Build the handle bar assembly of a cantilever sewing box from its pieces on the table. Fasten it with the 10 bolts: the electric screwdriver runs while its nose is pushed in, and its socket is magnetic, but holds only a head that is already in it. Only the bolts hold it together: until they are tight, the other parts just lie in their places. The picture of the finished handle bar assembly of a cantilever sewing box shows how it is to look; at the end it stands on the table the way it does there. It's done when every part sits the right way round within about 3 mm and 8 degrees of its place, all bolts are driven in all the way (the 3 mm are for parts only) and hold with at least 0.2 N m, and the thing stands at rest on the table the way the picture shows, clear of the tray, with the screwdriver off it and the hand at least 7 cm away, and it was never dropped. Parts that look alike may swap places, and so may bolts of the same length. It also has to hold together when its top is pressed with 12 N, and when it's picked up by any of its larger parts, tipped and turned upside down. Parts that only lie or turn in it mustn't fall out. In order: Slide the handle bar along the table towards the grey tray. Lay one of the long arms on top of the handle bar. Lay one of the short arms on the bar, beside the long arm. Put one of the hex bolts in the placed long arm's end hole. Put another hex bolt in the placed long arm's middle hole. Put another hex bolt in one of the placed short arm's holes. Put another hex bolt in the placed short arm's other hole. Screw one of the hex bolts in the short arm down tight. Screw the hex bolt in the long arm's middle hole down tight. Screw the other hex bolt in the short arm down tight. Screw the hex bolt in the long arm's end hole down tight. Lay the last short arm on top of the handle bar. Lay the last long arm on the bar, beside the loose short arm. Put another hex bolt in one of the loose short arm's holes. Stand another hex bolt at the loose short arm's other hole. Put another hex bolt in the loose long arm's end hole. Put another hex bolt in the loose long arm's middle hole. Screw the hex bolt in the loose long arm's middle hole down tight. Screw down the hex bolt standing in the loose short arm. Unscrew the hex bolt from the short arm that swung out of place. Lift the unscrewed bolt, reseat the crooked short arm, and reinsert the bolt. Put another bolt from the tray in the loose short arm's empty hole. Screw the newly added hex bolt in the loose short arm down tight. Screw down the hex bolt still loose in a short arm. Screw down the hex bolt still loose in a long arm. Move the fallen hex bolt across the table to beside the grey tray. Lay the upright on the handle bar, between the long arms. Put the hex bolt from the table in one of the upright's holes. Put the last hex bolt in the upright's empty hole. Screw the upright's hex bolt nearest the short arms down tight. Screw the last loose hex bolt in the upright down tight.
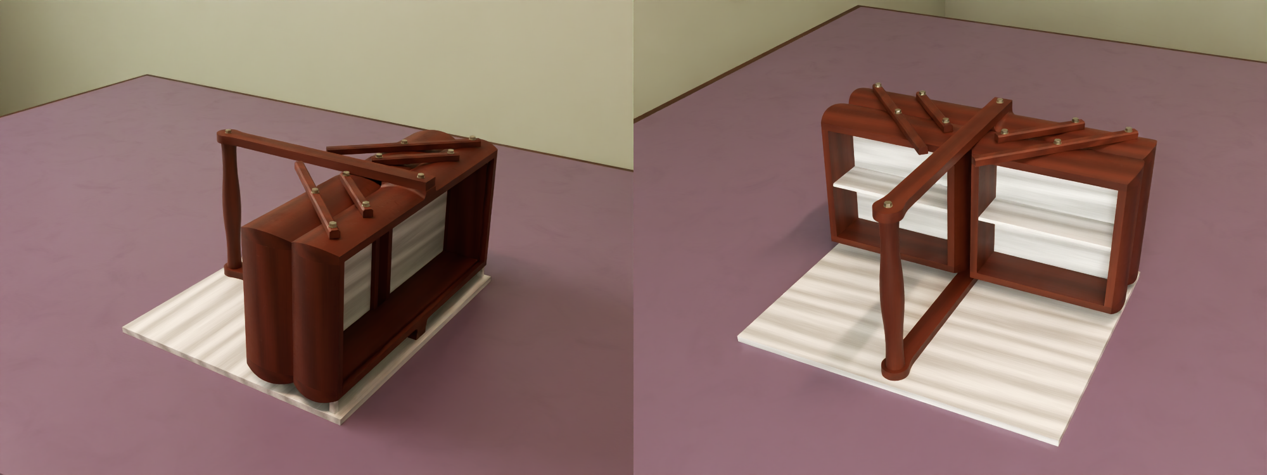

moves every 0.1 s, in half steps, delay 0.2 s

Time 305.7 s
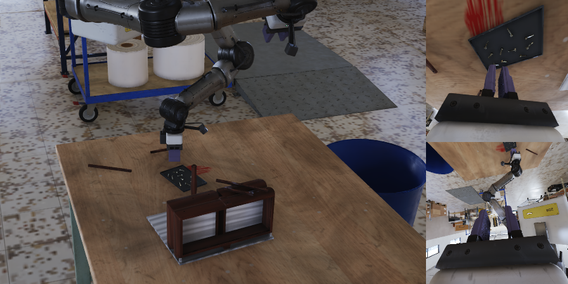C527 R543634669472574562408498461031e477612624 L474774748499600503499503400010e527699803

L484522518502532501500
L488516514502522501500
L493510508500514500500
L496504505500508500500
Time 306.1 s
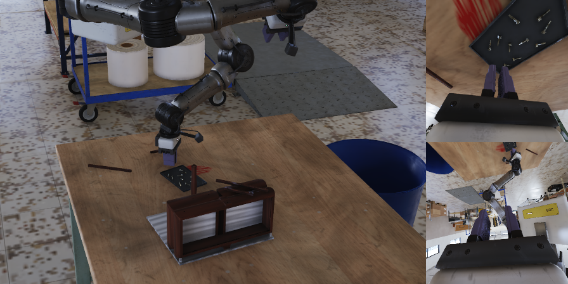C527 R543634669472574562408498461031e477612624 L470780753500600504473503404010e527699801

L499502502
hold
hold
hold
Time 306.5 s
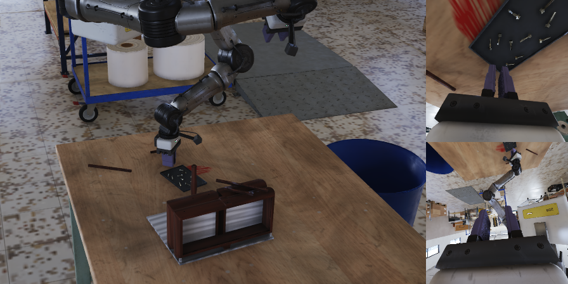C527 R543634669472574562408498461031e477612624 L470780753500600504471503404010e527699800

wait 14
L501498498
L504494495500494500500
L508490491500484500500e506498500
L513480485500470500500
L520468477500458500500
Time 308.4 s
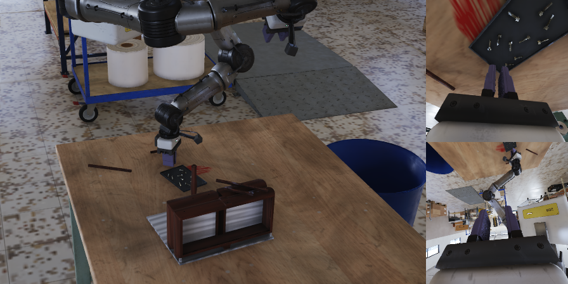C527 R543634669472574562408498461031e477613624 L471779752500600504476504403010e528699800

L524462473500450500500
L525460469500446500500
L524462470500448500500
L522466474500454500500
